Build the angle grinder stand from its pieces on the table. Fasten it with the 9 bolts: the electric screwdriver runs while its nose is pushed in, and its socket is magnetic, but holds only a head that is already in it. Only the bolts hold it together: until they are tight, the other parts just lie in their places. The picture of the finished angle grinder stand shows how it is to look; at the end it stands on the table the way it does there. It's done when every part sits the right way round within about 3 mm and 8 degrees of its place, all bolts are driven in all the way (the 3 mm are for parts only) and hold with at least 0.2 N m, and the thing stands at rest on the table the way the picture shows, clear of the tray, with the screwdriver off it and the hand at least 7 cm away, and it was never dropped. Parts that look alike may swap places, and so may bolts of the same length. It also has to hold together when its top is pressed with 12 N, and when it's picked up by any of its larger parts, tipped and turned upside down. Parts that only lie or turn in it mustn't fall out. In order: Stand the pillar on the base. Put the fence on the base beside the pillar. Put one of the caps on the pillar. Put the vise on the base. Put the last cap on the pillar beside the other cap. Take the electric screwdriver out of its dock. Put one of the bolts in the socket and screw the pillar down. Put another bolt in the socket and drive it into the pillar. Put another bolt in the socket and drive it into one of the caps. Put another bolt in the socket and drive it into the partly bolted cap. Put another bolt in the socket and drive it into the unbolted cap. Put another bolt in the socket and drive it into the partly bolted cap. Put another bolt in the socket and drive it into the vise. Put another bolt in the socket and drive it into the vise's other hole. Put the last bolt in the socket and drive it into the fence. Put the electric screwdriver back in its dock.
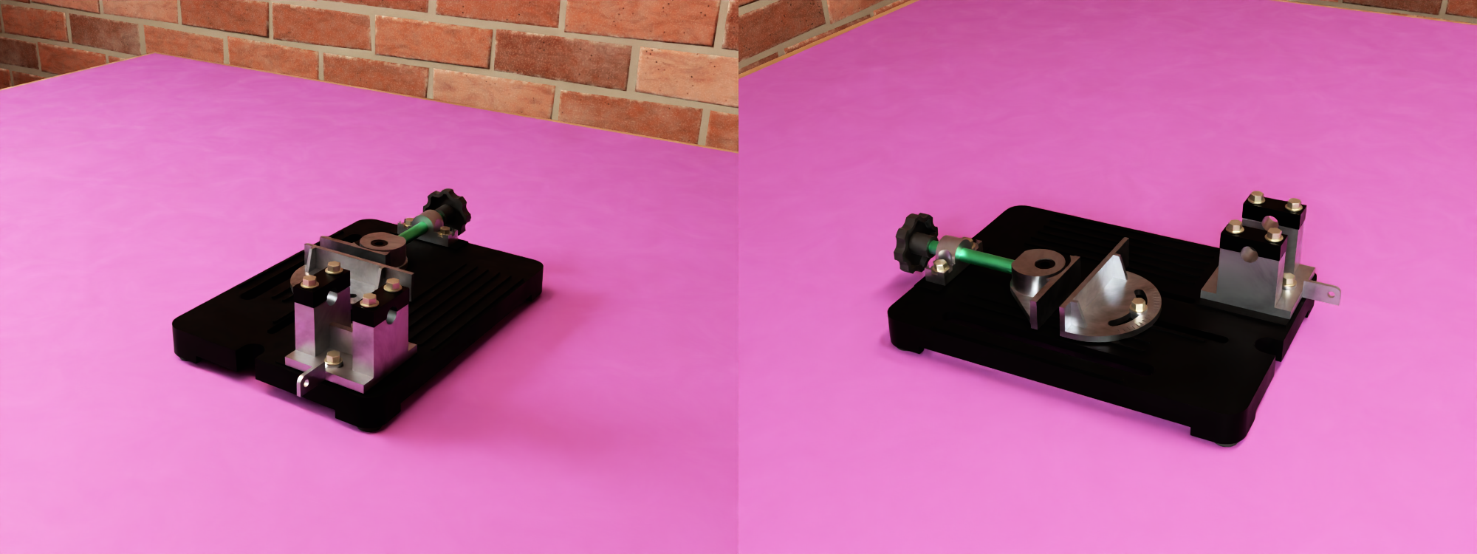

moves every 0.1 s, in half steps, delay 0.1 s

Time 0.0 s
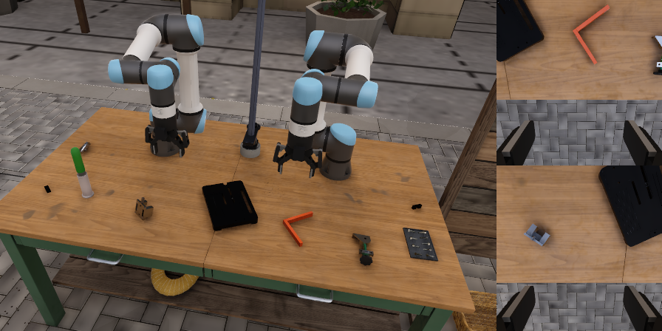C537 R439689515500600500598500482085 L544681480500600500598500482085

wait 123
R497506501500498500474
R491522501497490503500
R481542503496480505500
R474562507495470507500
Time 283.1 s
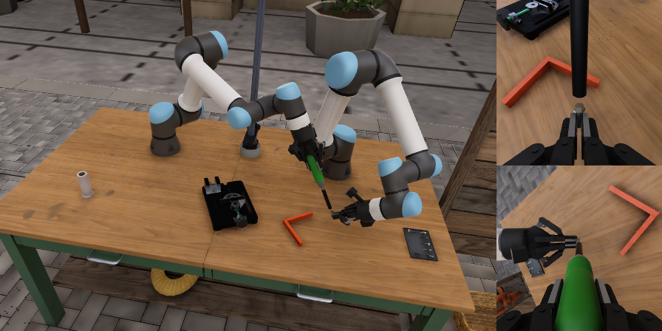C537 R568700517540587471430550551033 L591743501437563545558500581004

hold
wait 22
L499496502
L497492503
L496490505
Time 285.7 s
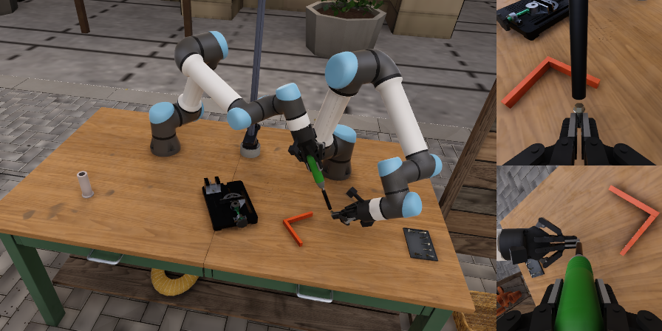C537 R568701517540587471430550551033 L591743501437563545558500581004

L496490505
L497490503
L495490502
L494488504
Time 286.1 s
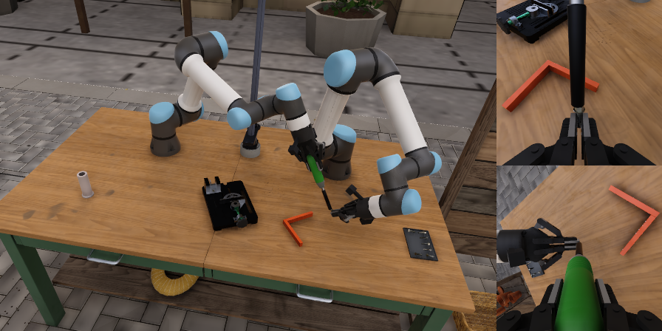C537 R568700518540587471430550551033 L590741502437563545558500581004

L494488504
R501506498497494501500 L495490502
R501508498491484505500
R501508498489478506500
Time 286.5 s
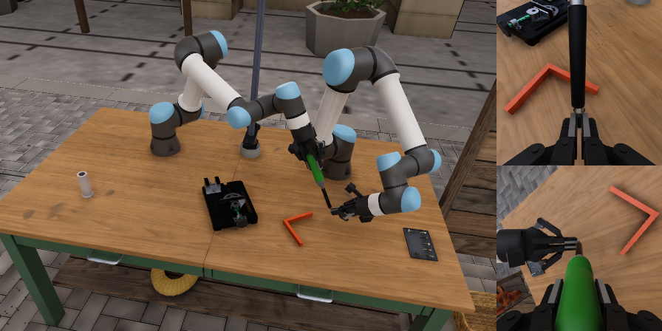C537 R568699518541587471429550549033 L589739502437563545558500581004

R500510500488478508500
R500510500493482508500
R500506500496492505500
R500504500
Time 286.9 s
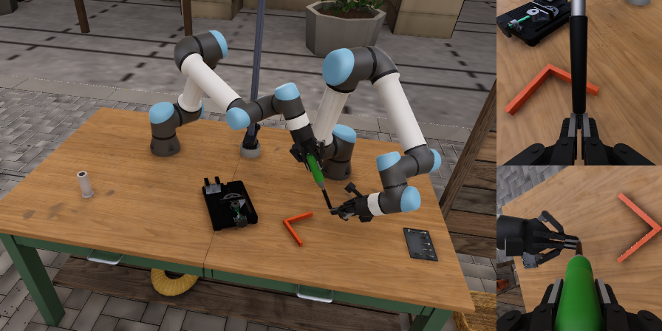C537 R568700518541586471420550533033 L589739502437563545558500581004

hold
L499498502
hold
hold
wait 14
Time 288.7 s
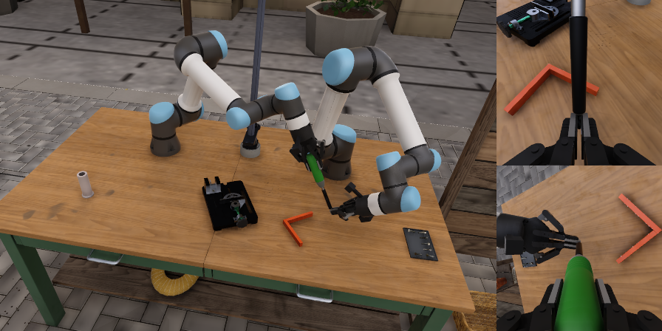C537 R568700518541586471419550532033 L589739502437563545558500581003

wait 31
L499500502502500501514
L499500502502500501511
hold
hold
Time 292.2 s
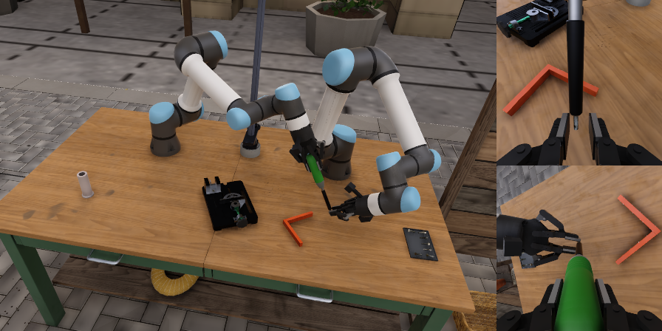C537 R568701518541586470419549533033 L589739502437563546558499581017

hold
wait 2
R497492501 L503496497
R494484504 L507492494
R486470509500500500500 L512486492
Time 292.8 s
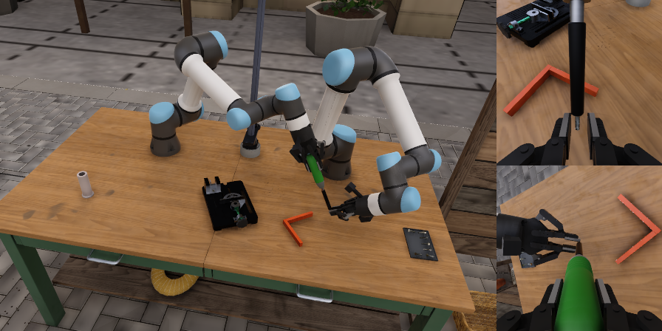C537 R567700518541586470419549533033 L590738502437562546558499581017

R475460514501500503500 L518482488497502501500
R454454523505502504500 L529478481490508503500
R432458531508504507500 L539476479481516505500
R412464536509504510500 L552482478469528507500
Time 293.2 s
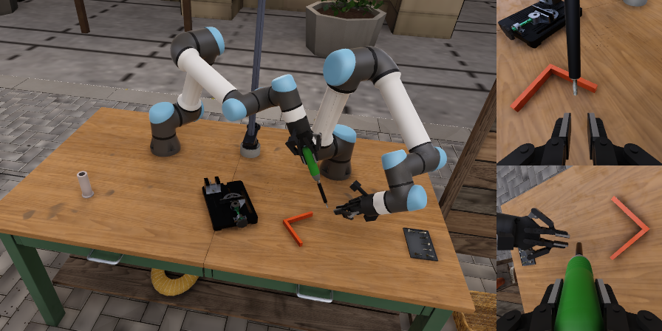C537 R560692522539588472419547534033 L595734499438564545561505579017

R401476538513506512500 L565492479458538509500
R397484541513506512500 L571504483451546510500
R399488541512506513500 L574512487449548508494
R399492543512506513500 L571516490452550507500
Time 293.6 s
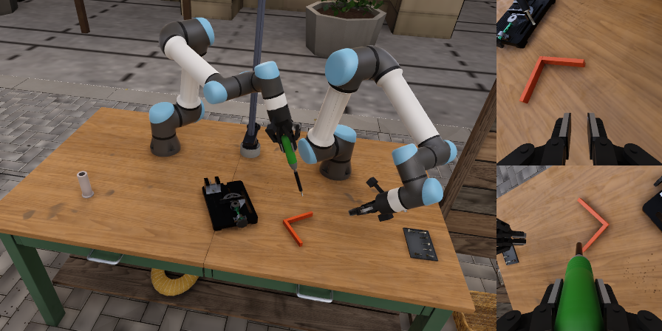C537 R539687530531592478417538541033 L609733494445573539580532552017

R397496543512506513500 L572518492453552505500
R399496543512506513500 L572522492454554501500
R397496543511506515500 L573524495457556500500
R396494540511506515500 L571524494460556499500
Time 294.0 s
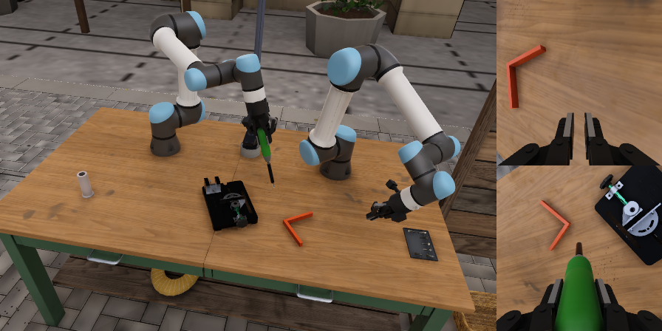C537 R517687540522596485416527547033 L624737492456584531589546504011

R394494539511506515500 L569526493460558497500
R394496537511506515500 L569526493464558494500
R396500538511508515500 L571524494464560492500
R396504538509508514500 L571522494466562493500
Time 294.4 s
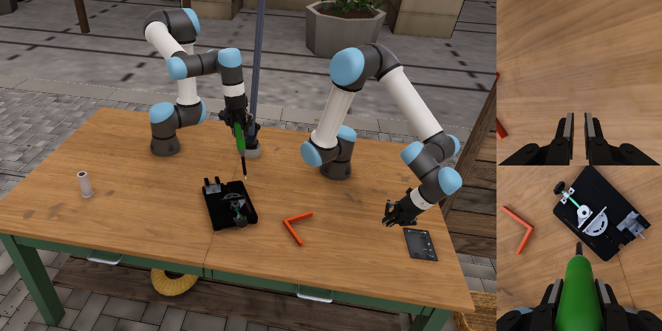C537 R494686549512599492416514553033 L640743491468592523580539454011

R398508539510506513500 L572522492469562492500
R415528535510506513500 L572524492472562489500
R433550527508506512500 L572524492473564487500
R459562516504504510500 L571524494475566488500
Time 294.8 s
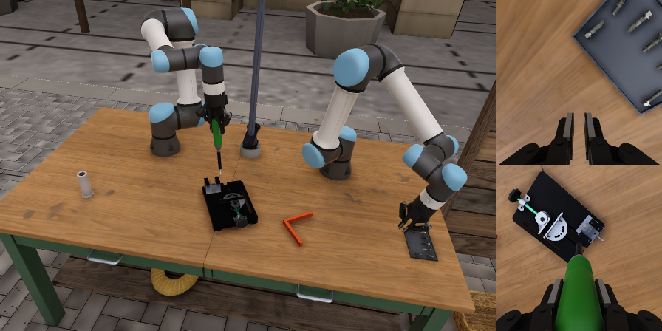C537 R476689556504600497418505557033 L654747489480597514555523420011

R485558505502502505500 L571524496479564487500
R497546501 L564522496482558486500
R500530500 L556520495486552486500
R501520498 L545516496490542487500
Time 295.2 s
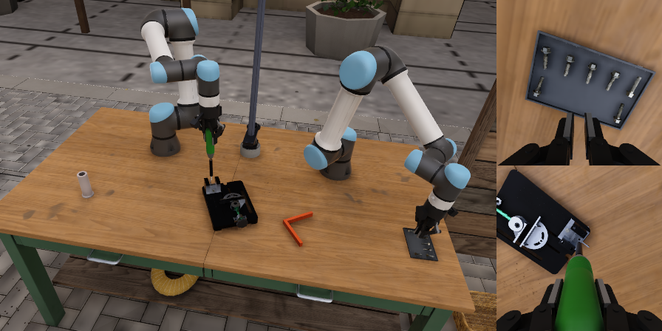C537 R471702558500600500419500559033 L670752488494600504508504400011

R500516500 L533512498493532491500
R500508500 L518506499496518494500
hold
R500498500
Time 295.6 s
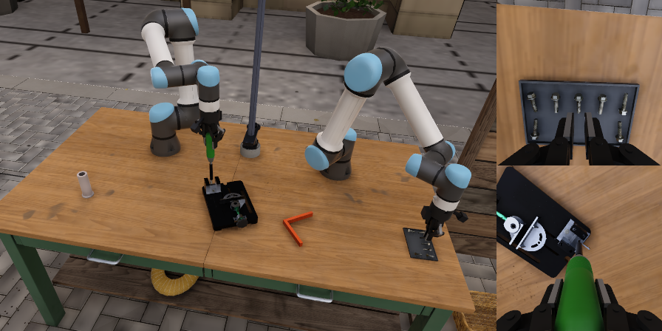C537 R471705558500600500419500559033 L676754487500600500488500401011

L500500500500500500500
hold
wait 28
R500500500
R500504500
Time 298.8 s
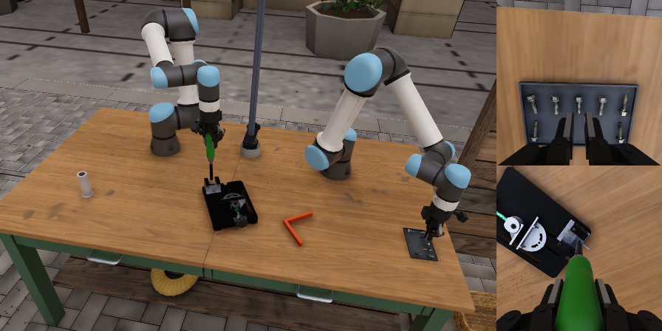C537 R471706558500600500419500559033 L676754487500600500488500401011

R498506499
R498506499
R498506499
R499506502
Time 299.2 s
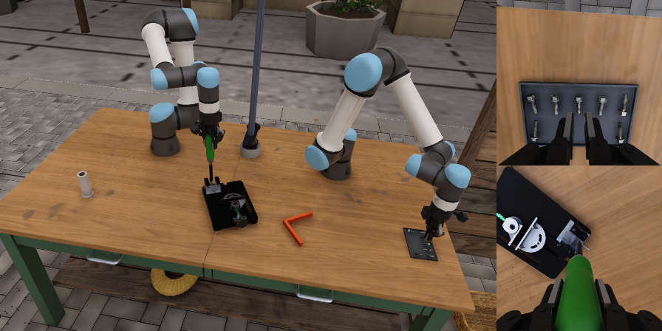C537 R471707558500600500419500559033 L676754487500600500488500401011

R499508502
R500508500
R500508500
R500506500
